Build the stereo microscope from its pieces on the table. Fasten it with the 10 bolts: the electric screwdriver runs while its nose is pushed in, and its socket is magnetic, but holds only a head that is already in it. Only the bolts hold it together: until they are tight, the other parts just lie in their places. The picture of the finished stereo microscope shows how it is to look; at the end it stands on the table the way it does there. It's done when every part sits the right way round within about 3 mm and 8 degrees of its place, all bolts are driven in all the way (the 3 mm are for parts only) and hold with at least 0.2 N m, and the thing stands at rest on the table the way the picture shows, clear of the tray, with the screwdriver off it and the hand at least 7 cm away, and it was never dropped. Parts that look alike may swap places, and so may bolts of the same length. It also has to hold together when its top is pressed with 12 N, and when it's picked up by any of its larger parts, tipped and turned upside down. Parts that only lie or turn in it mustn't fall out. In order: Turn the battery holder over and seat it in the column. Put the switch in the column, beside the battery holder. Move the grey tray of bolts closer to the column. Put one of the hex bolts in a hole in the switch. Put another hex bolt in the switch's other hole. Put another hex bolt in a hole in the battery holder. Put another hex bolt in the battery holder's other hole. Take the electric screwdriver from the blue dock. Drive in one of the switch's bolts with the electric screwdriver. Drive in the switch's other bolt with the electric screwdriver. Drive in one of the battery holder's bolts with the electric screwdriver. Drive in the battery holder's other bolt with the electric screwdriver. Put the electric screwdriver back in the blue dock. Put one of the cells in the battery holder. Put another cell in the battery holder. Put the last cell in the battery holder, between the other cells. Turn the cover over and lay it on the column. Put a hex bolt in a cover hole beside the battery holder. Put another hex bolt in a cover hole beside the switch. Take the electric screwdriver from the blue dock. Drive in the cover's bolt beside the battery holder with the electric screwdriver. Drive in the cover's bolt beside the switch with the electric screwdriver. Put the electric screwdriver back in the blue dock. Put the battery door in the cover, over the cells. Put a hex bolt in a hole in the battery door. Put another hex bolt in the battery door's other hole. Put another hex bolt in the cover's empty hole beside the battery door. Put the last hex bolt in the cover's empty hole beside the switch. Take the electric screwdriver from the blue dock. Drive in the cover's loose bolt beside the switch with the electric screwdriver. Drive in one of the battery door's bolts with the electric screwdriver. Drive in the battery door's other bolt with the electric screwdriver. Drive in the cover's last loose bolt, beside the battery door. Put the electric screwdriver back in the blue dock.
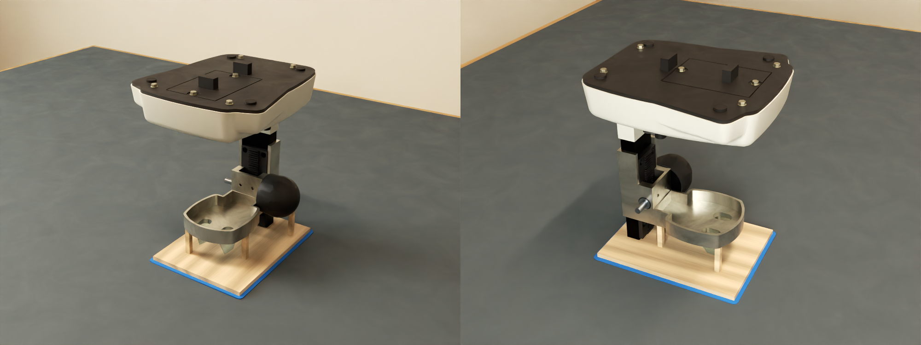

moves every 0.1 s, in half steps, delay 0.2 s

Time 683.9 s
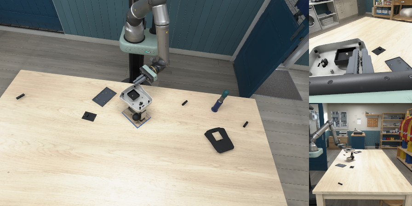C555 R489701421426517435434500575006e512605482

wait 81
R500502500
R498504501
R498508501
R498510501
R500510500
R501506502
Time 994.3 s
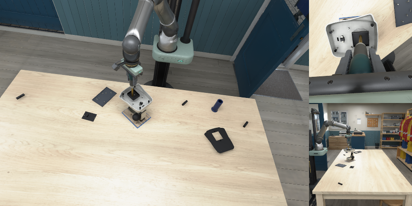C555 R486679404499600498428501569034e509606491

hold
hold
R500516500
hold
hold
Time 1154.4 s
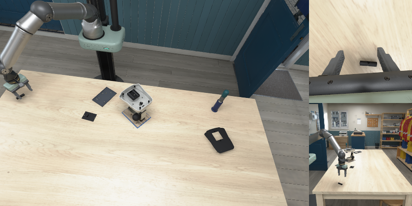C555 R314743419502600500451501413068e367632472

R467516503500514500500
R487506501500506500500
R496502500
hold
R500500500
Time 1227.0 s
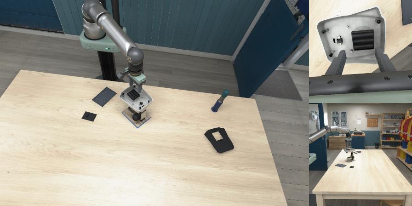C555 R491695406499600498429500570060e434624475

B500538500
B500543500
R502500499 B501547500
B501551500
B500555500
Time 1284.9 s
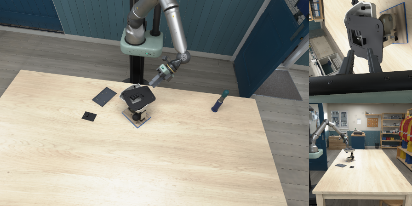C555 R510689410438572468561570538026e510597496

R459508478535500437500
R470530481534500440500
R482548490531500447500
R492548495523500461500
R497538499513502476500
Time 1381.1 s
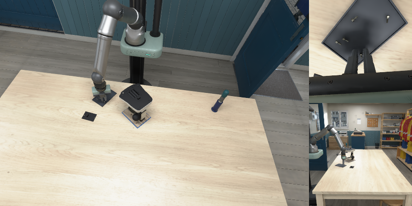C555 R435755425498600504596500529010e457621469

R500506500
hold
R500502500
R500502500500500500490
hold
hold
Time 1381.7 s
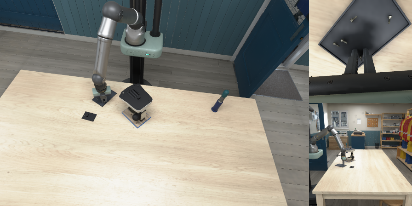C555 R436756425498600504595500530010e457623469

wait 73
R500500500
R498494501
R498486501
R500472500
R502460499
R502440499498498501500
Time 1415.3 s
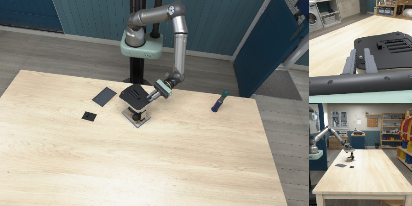C555 R510703395426517435434497575015e542626493

R500472500
R500470500
R498476501
R498486501
R499494498
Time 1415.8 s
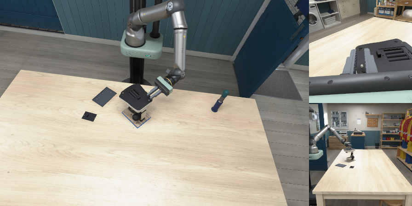C555 R511695395426517435434497575015e539621495

hold
R500500500
hold
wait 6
B500504500
B500514500
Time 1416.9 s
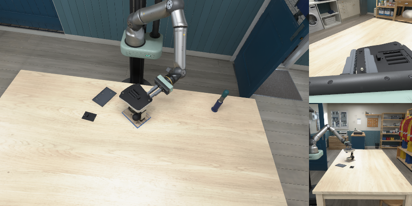C555 R510693395426517435434497575015e539620496

B501527500
B501540500
B500550500
B501556500
B502560501
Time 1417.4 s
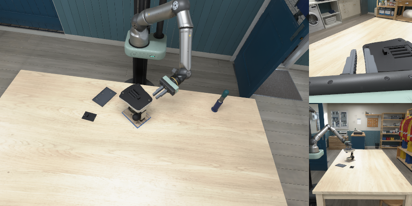C555 R521694394426517435434497575015e549620495

B501562501
B501561500
B501557500
B501550500
B501541500
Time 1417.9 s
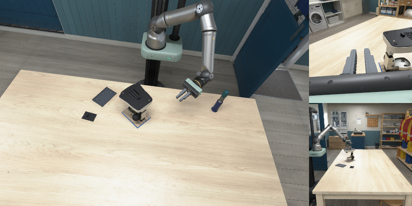C555 R555693391426517435434497575015e582620492

B500530500
B500517500
hold
hold
hold
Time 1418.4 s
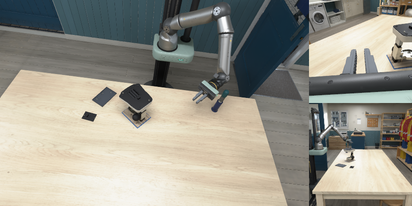C555 R575693390426517435434497575015e603620491

hold
hold
hold
hold
hold
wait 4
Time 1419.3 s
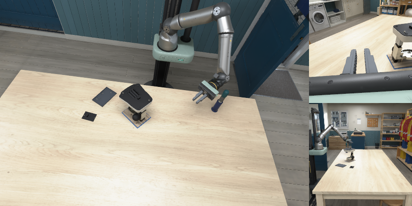C555 R574693390426517435434497575015e603620491

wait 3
R503498501503500498500
R510494506509500495540
R528486516520498486540
R550482526533496478536
R570484540544494472500
R587490548550492466500
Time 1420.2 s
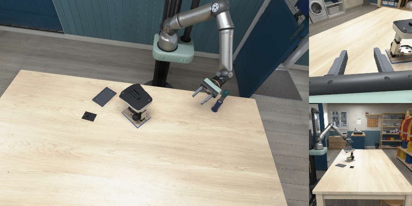C555 R579691392428530437433494574060e599616492

R594494553550490463500
R596496552550488463500
R596500552549486461500
R596504552548484460500
R599510553545484459500
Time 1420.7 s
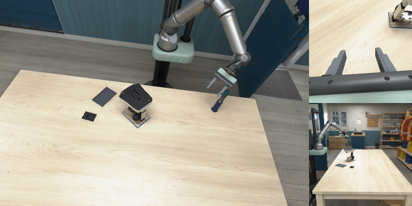C555 R606689407454579459421485560060e584603496

R599514553545484459500
R591520551543484458500
R578526545538486461500
R553524531526490473500
R530518515516494484500
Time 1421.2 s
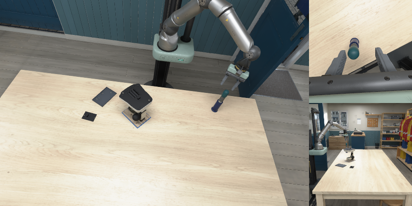C555 R628693420488599488410495544060e578603490

R511510507
hold
hold
hold
R499502498
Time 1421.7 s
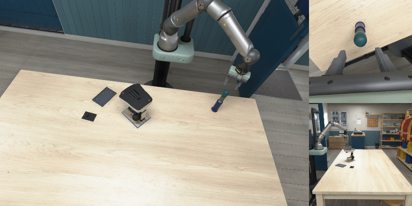C555 R634696423499600498408500540060e577606486

hold
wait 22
R500502500
R499504498
R496516493
R494530490500498500488
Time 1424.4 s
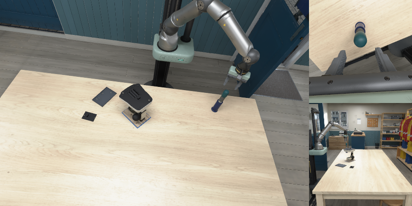C555 R634696423499600498408500540060e577606486

R491546489
R492560491
R496568493
R499570498
R500562500e515522486
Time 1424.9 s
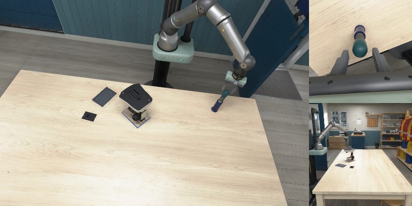C555 R633706420499600498408500539048e578609482

R500554500
R501538502
R500524500
R502512499
R502506499
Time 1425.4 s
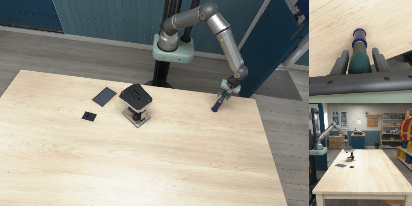C555 R632722420499600498408500539048e581615478

R500502500
R500500500501500497460
R500500500501500497460
R500500500500502500460
R498500501501502502490
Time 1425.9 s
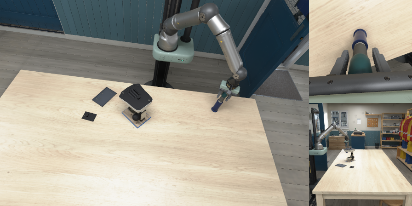C555 R633724420500600498408501539042e581616477

R498500501500500500490
R498500501500500500490
hold
hold
hold
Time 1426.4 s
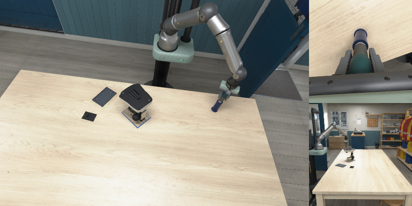C555 R633724420500600498408501540034e581616477

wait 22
R498492501
R498478501e503476501
R500458500e504458500
R502446499e503446498
R500446500e502444499
R500450500e501446497
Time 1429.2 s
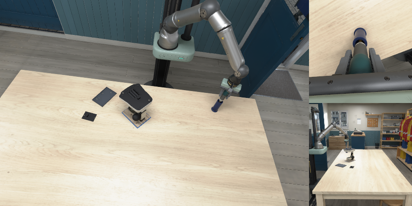C555 R633716420500600498408500540034e581609477

R501462502e502456496
R500478500
R500492500
hold
hold
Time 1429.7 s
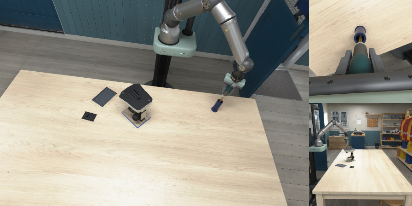C555 R633708420500600498408500540034e581600477

hold
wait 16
R500494500
R500486500
R500468500
R500448500
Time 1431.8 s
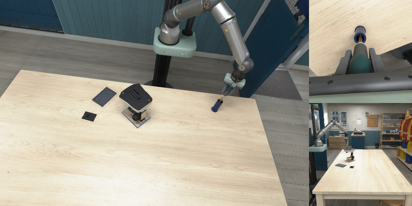C555 R633707420500600498408501540034e581601477

R500440500
R500444500
R500458500
R500476500
R499488498
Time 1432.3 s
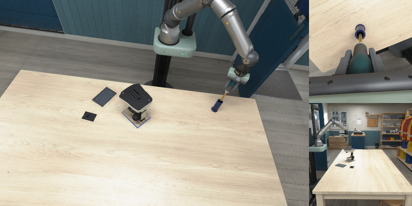C555 R633694420500600498408501540034e578595481

R495488499500502500500
R477474500500506500500
R457456498500512500500
R436448494500516500500
R420450491500518500500
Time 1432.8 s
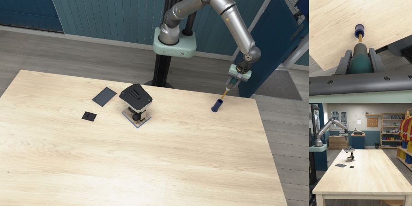C555 R631689420500600498409500542034e576593483

R411454490500520500500
R406460491501520502500
R404468492501520502500
R404470492500520500500
R404472492500520500500
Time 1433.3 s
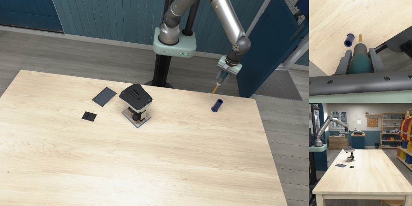C555 R608677418499600498418501557034e564584490

R403474493500520500500
R403476493500518500500
R401476494501518502500e476488519
R400476492501520502500
R400478492500520500500
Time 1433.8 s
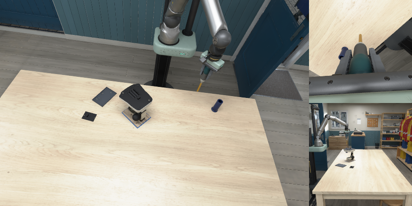C555 R579669415499600498431501573034e553578497

R397478491500522500500
R396480490500520500500
R395482488501520502500
R396484490501520502500
R397484491500520500500
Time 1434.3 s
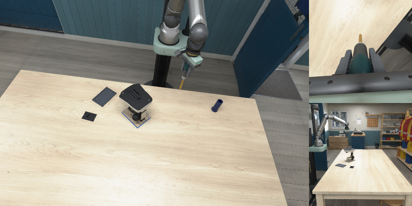C555 R553664413499600499445500584034e547577499

R399486490500520500500
R399488490498520501500
R401490489500520500500
R397490491500520500500
R397494491500520500500
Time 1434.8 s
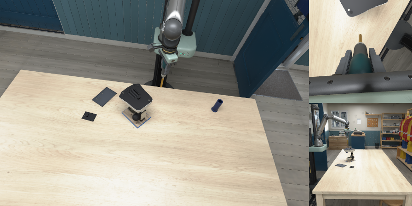C555 R524660410498600499463500593034e539578497

R397498491500520500500
R396500490499520503500e470522469
R399506490499520503500
R404512492500520500500
R414524493500518500500
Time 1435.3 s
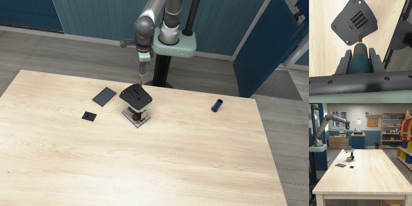C555 R495659408498600500482500598034e530583490

R430536493500516500500
R457536495498512501500
R478532499498506501500
R494524501
R500514500
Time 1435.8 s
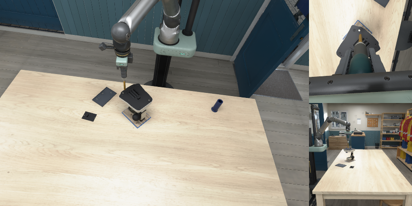C555 R474668406498600500498500600034e520591482

hold
R500498500
hold
hold
hold
hold
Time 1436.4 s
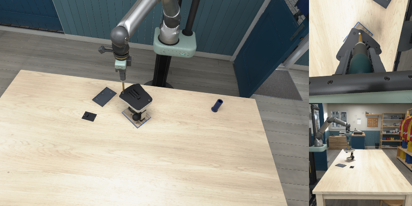C555 R474671406498600500498500600034e520591482

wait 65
R497500499
R496500498
R495502499
R495504499
hold
hold
hold
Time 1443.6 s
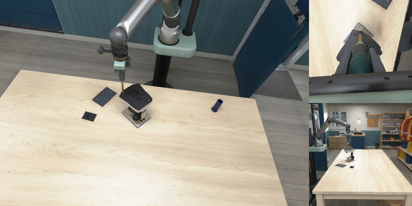C555 R473672405498600500498500600034e519592481

R500500500
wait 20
R500500500
R500504500
R500510500e503514498
R501512502
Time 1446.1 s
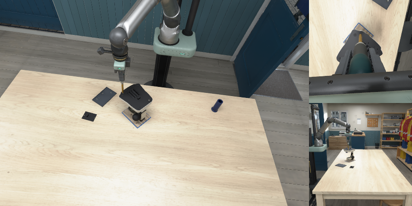C555 R473672405498600500498500600034e519593481

R500512500
hold
hold
hold
hold
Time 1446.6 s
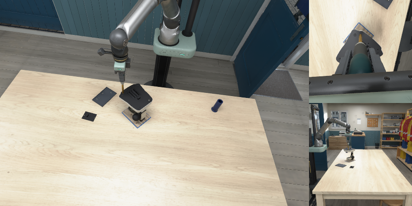C555 R473673405498600500498500600034e519594481

hold
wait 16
R498508501
hold
R500510500
R500510500
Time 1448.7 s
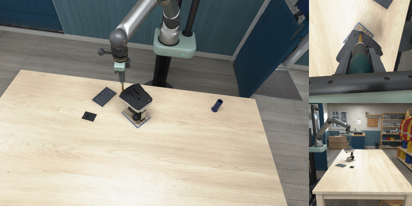C555 R473674406498600499498501600034e519594481

hold
R498510501
R498512501
hold
R500512500
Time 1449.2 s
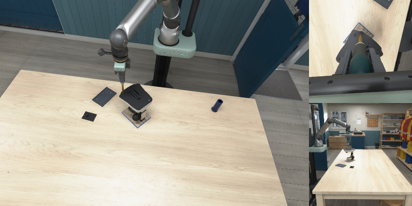C555 R473674406498600499498501600034e519594481

R500512500
R498514501
hold
hold
hold
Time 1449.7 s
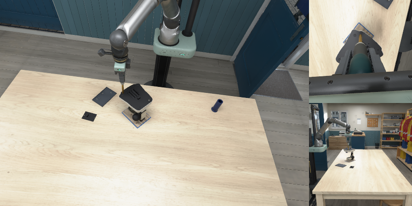C555 R473674406498600499498501600034e519594481

hold
hold
hold
hold
hold
